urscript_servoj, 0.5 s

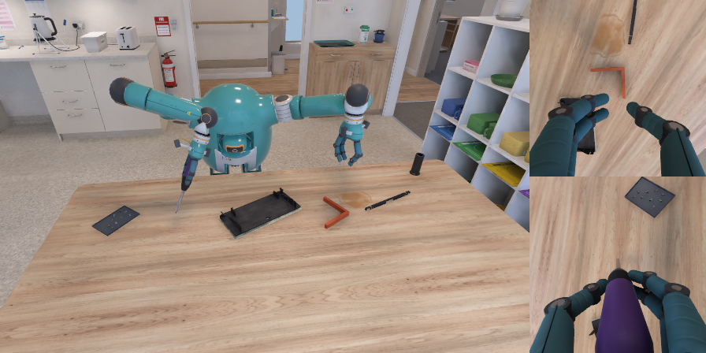R joints 151 64 -105 121 98 -93 -104, 471 -191 954, 26 -39 -89, -97 -13 -23, 24, tips 0 -20 144, 12 22 146, -12 21 145. L joints 115 86 -57 86 -79 113 54, 522 379 1022, 0 0 -100, 91 41 0, 24, tips 0 21 145, 12 -20 147, -12 -20 147. Torso joints 357. Base. Camera 1442 -44 1586, -83 12 -55, 14 99 0
servoj([2.6323, 1.1190, -1.8292, 2.1069, 1.7042, -1.6172, -1.8210]) # right
rq_move(206) # right
set_thumb([0.000, -0.020, 0.144]) # right
set_index([0.012, 0.022, 0.146]) # right
set_middle([-0.012, 0.021, 0.145]) # right
servoj([1.9989, 1.5038, -0.9889, 1.4988, -1.3719, 1.9744, 0.9489]) # left
rq_move(207) # left
set_thumb([0.000, 0.021, 0.145]) # left
set_index([0.012, -0.020, 0.147]) # left
set_middle([-0.012, -0.020, 0.147]) # left
set_torso([0.357])
set_base([0.000, 0.000, 0.0000])

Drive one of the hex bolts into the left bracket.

servoj([2.5335, 1.0645, -1.6516, 1.8554, 1.8813, -1.5119, -2.3708]) # right
rq_move(236) # right
set_thumb([0.000, 0.007, 0.130]) # right
set_index([0.012, -0.001, 0.137]) # right
set_middle([-0.012, -0.001, 0.137]) # right
servoj([1.9985, 1.5048, -0.9889, 1.5000, -1.3719, 1.9742, 0.9488]) # left
rq_move(206) # left
set_thumb([0.000, 0.022, 0.145]) # left
set_index([0.012, -0.020, 0.146]) # left
set_middle([-0.012, -0.021, 0.147]) # left
